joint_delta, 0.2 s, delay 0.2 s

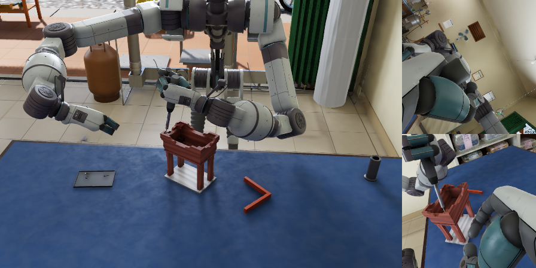R joints 109 61 -87 77 141 -89 -32, 660 -348 1023, -66 30 -69, 46 88 -6, 2, tips 25 42 133, 27 75 135, 9 54 92. L joints 64 16 -38 104 127 -55 30, 551 -169 1176, -79 -57 22, -60 79 -13, 0, tips 48 -80 126, 30 -52 80, 8 -50 81. Torso joints 440. Base. Camera 1868 71 1803, -83 -7 -55, -8 100 0

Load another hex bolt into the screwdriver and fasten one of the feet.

R500500500501500500500499t500500500i500500500m500500499 L498501499501498498497500t497491493i501495489m500499495 B500500500
